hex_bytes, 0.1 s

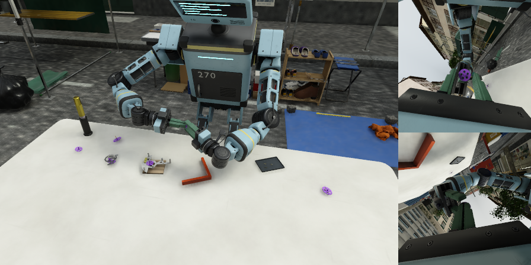R -72 618 911, 98 10 -19, 21 -27 94, 2. L -54 620 901, -66 -25 71, -4 95 29, 38. Base. Camera 818, 0 59 81, 100 1 0

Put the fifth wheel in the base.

800800800800800800FFF8008008008008008009E4800800800
